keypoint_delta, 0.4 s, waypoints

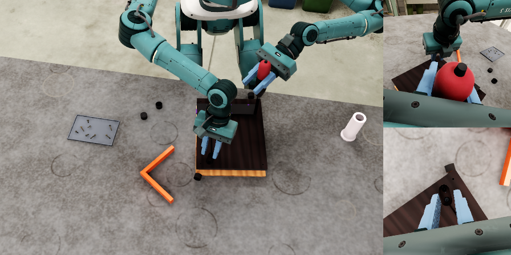R 58 987 550, -12 95 -28, -92 0 38, 24. L 173 852 688, -71 35 -61, -63 7 77, 33. Base. Camera 1830, 0 84 54, 100 0 0

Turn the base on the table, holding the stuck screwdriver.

R500500500 L500500500516502483487505519 B500500500
